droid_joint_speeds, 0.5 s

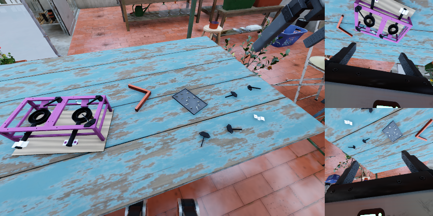R joints 127 68 -92 122 100 -92 46, 400 -261 347, 43 5 -90, -14 99 -1, 110. L joints 134 90 -88 132 102 -108 50, 312 354 347, 44 6 -90, -14 99 0, 110. Torso joints 360. Base. Head 0 50. Camera 117 -1 469, 64 0 -77, 0 -100 0

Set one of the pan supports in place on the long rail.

[0.02, 0.11, 0.02, 0.06, 0.00, -0.06, 0.03, 0.00, -0.05, -0.10, -0.02, -0.04, -0.01, 0.09, -0.01, 0.00, 0.000, 0.077, 0.010, 0.455, 0.00, 0.00]
